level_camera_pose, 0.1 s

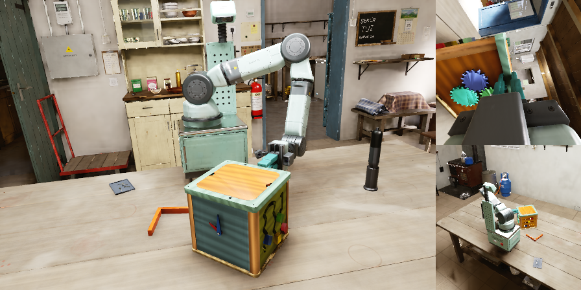R 110 348 782, -57 -1 -82, 1 -100 1, 14. Camera 536, -2 33 95, 100 6 0
R528587445443499418501400501014

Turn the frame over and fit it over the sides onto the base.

R528587446443499418500400501028
